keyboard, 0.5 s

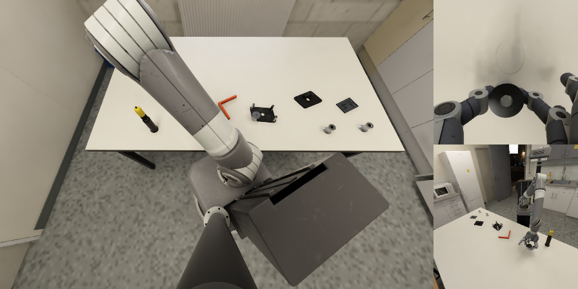R -249 697 578, 4 98 18, 100 -4 0, 27, tips 0 -27 175, 30 94 176, 0 24 178, -30 94 176. Base. Head -30 68. Camera 764, 0 93 37, 100 0 0

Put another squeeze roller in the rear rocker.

> d105 r31 s6 q10 x15
